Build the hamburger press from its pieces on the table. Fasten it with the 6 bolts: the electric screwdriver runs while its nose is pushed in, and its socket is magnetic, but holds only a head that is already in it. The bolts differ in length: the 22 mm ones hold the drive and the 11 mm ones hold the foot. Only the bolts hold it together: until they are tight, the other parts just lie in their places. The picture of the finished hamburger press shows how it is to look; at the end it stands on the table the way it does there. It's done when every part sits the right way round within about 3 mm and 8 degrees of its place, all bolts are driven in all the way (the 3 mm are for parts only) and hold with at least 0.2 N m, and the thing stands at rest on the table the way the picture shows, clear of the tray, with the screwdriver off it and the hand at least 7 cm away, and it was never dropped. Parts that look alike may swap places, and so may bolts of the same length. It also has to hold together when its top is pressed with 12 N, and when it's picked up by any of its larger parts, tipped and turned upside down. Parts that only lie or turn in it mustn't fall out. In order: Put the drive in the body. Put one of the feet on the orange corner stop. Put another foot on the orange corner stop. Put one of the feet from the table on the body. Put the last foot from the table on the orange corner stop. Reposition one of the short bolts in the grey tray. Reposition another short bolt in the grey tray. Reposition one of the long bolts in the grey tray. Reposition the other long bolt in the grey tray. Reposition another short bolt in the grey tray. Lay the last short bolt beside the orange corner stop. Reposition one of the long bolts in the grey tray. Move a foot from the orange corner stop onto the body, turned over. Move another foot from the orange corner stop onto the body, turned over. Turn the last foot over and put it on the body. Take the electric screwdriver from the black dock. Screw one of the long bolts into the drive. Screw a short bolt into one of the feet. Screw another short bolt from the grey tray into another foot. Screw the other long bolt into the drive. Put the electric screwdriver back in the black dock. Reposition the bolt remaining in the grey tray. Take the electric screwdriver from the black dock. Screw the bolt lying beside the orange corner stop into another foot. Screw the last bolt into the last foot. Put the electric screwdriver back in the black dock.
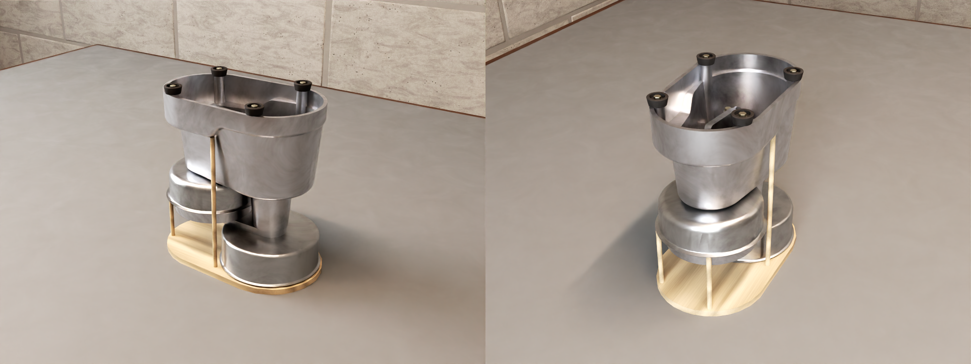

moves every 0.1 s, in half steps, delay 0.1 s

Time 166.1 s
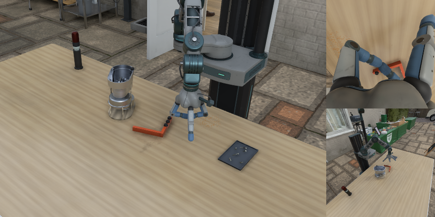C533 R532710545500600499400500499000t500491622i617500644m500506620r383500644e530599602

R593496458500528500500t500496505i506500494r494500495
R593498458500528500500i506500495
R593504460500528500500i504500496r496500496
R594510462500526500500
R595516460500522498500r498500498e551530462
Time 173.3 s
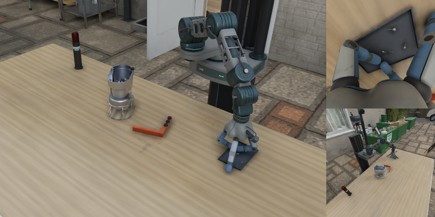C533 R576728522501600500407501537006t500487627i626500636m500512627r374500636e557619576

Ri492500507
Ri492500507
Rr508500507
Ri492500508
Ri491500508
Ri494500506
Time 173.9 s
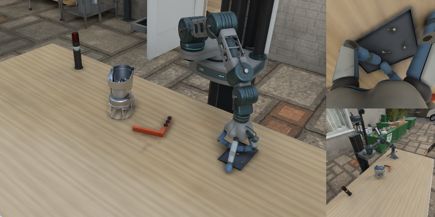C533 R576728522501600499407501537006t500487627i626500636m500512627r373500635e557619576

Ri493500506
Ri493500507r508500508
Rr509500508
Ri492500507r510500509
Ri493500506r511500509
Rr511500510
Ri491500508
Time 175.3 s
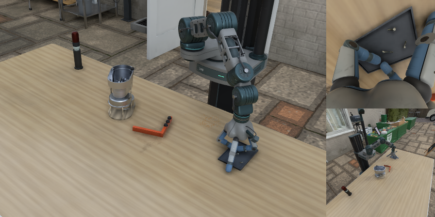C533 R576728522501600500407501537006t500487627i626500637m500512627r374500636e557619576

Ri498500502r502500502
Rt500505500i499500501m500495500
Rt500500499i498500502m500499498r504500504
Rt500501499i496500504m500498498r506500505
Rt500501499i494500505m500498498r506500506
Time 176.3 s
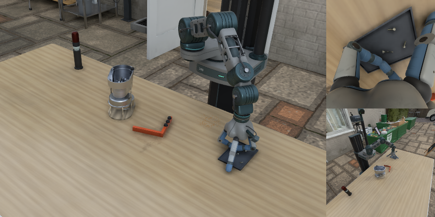C533 R576727522501600500407501537000t500492627i624500638m500508627r375500637e557618576

R500480500r506500505
R500484500
Rr504500503
hold
hold
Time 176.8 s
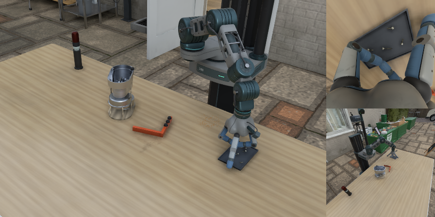C533 R576723522500600500407501537000t500492627i620500642m500508628r385500645e556616578

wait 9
R498492502t500500499m500499499r498500499
R497482507t500498500i502500498m500502500r494500496
R492478518t500496500i504500496m500504500r492500494
R484482530t500496500m500504500r493500494
R483486533m500503500
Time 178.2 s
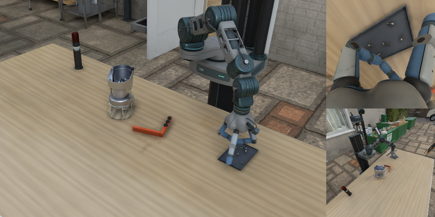C533 R575720525500600499407501537002t500489627i622500640m500510628r379500641e556613580

R488490527
R495494513i501500499
R497498505
hold
hold
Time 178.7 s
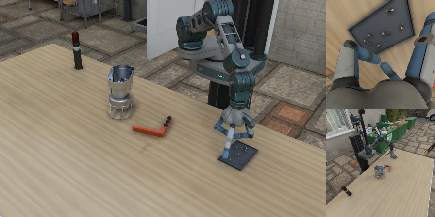C533 R573718530500600500407501537006t500488627i624500638m500512628r376500638e553609584

hold
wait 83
R503492497500506500500
R509484496500514500500
R518490490500524500500
R526508486500532500500
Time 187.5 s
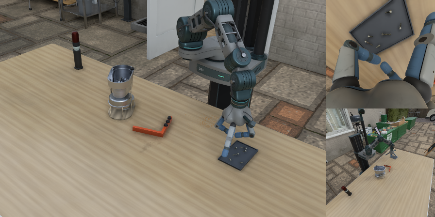C533 R574716529501600500410501543006t500488627i624500638m500512628r376500638e554609584

R522520487500526500500
R509524494500512500500e506522490
R500516498
R498508500
hold
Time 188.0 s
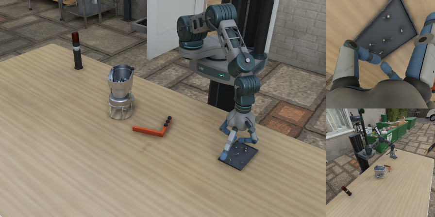C533 R577720527500600500417500556006t500488627i624500638m500512628r376500638e556613581

hold
hold
hold
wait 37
R500502498
R498512492
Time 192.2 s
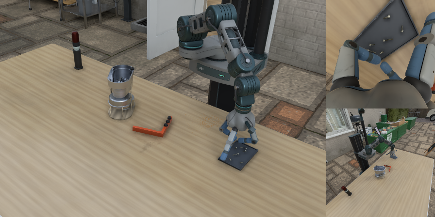C533 R577721527501600500417501556006t500488627i624500638m500512628r376500638e556613581

R497520488
R497524488
R498522492
R499522496
R498520498
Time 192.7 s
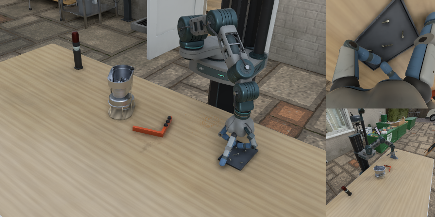C533 R577726524500600500417500556006t500488627i624500638m500512628r376500638e557616578

R498518500
R498514502500502500500
R498514502
Rr502500502
Ri498500502
Rr503500503
Ri497500502
Ri497500503r504500503
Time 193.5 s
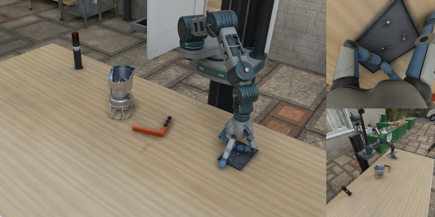C533 R577728524501600499417501556006t500488627i626500636m500512628r374500636e557618577

hold
hold
Ri495500504
Ri496500503r505500505
R498512502i495500504
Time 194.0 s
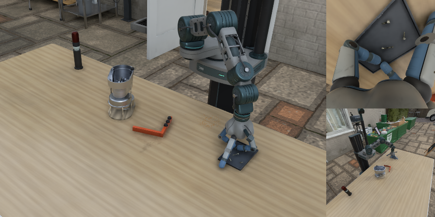C533 R577728524501600500417501556006t500488627i627500635m500512628r374500636e557618577

hold
Ri492500507r505500505
Ri491500508r506500506
Rr507500507
hold
Ri494500506r508500507
Rr508500507
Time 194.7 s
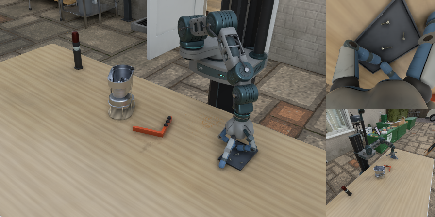C533 R577728524501600499417501556006t500488627i626500636m500512628r374500636e557618577

hold
Ri492500507r509500507
Ri491500508r509500508
R498512502
hold
Rt500505500i494500505m500495500r506500506
Ri497500503r503500503
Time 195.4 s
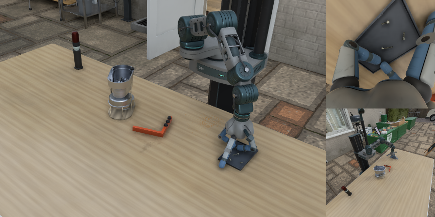C533 R577728524501600499417501556006t500488627i626500636m500512628r374500636e557618577

Rt500505500i498500502m500495500r502500502
Rt500500499i497500503m500499499
Ri495500505m500499498r504500504
Ri494500505r506500505
Rt500501499i494500506r506500506
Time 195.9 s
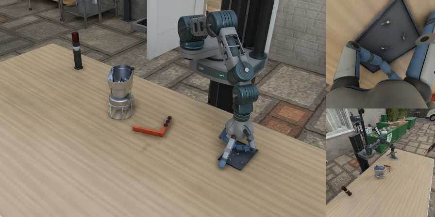C533 R577728524501600499417501556000t500491627i627500636m500509628r374500636e557618577

R498506502
R498500502
R498492502t500501500i493500506r507500506
R498486500
R498482500
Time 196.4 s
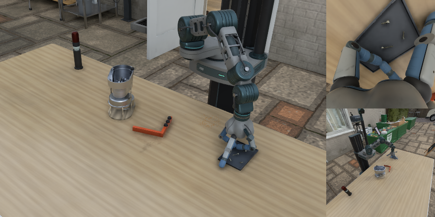C533 R577727524501600500417501556000t500491627i624500638m500509627r376500639e557617578

R500480500i495500504r505500504
R500486500
hold
hold
Rt500501499i499500501r501500501
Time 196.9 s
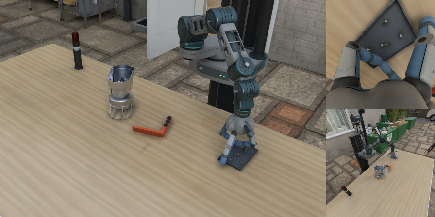C533 R577723524501600500418501557000t500491628i616500645m500509627r384500645e556615579

hold
hold
hold
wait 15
Rm500499500
hold
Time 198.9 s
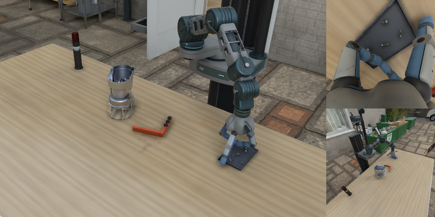C533 R577723524501600500418501557000t500491627i615500645m500509627r385500645e556615579

hold
hold
Rm500498499
hold
hold
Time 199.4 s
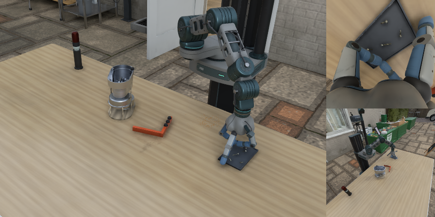C533 R577723524501600500418501557000t500491627i615500645m500509628r385500645e556615579

hold
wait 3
Rm500498498
R500498500500496500500
R500494500500486500500r499500499
R500490502500474500500i501500499
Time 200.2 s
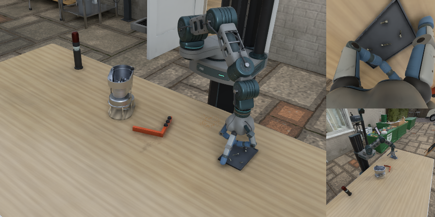C533 R577723524501600500417501556000t500491627i615500645m500509628r385500645e556615579

R501490504500458500500m500499499r498500499
R502492508500444500500i502500498
R504494509500438500500r499500499
R504496509500436500500i502500499r498500498e498500511
R504498509500436500500r497500497
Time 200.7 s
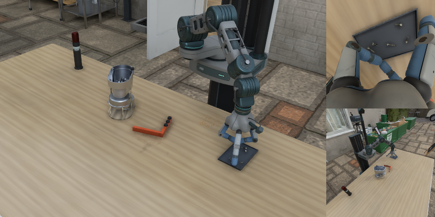C533 R577721526501600500402501518000t500491627i617500644m500509628r382500644e556613580

R504498507500438500500i501500499
R506500509500438500500i501500499
R504500509500436500500i502500498
R502502510500436500500i502500498m500499498r499500499
R504504509500438500500
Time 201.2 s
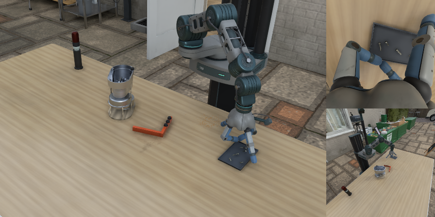C533 R578721528500600500408500461000t500491627i619500642m500509628r380500642e556612582

R506508507500440500500i499500501
R503512505500448500500e502510502
R501518504500468500500
R500518502i500500499m500499499
R502510500500498500500i502500498
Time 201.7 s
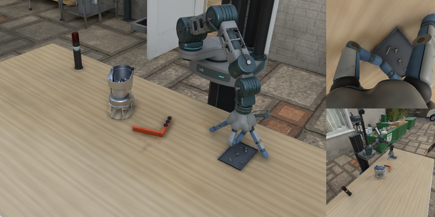C533 R579724530500600500436500423000t500491627i619500642m500509627r379500641e557614582

Ri501500499
Ri500500501
R500500500500500500500
hold
Ri501500499
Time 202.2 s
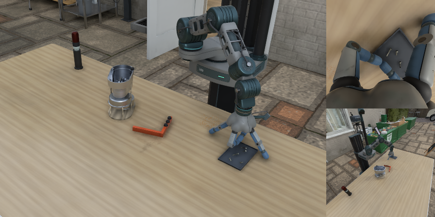C533 R579725530500600500437500422000t500491627i620500642m500509627r379500641e557615582

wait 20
R498500498
R492502494m500499500
R492506494
R498512500
R506512507
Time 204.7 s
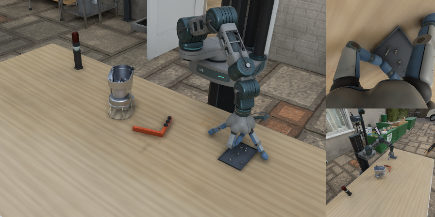C533 R578726529500600500437500422000t500491627i621500641m500509628r379500641e557615581

R509512512m500499499
R507514513
hold
R504510507
hold
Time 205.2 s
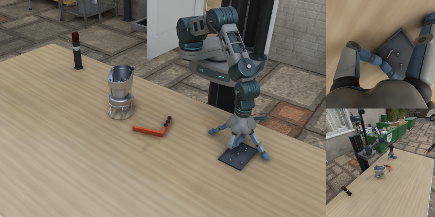C533 R579727530500600500437500422000t500491627i624500639m500509628r376500638e558616581

hold
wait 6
Rt500500501m500498498
hold
hold
Rt500500499i499500501m500499499r502500501
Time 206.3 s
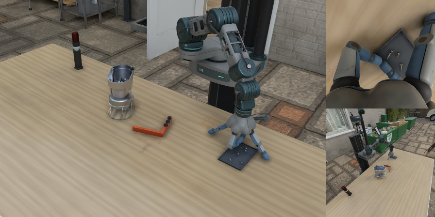C533 R579727531500600500437500422000t500491628i624500639m500509627r376500638e558616581

Rt500500499m500500501r501500500
Rt500499499i499500500m500502500r501500500
Rt500497500i499500501m500503500r501500501
Ri499500501m500503500
Ri496500504
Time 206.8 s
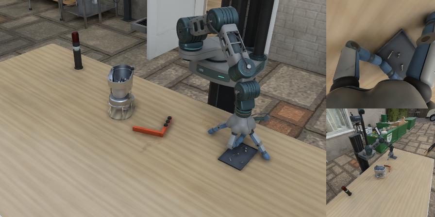C533 R579728531500600500437500422002t500490627i625500637m500510628r375500636e558616581

Ri499500501
Ri497500502r503500503
Ri497500502
Ri497500503
Ri494500505r504500504
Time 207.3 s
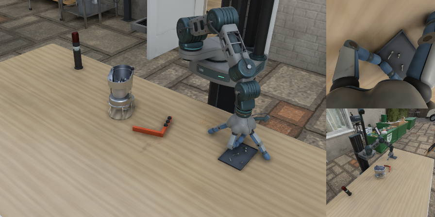C533 R580728531500600500437500422005t500488628i626500636m500512628r374500636e558616581

Ri494500506
Rr502500502
Ri493500506r504500504
Ri496500504r505500504
Ri496500504r505500505
Ri495500504
Rr504500503
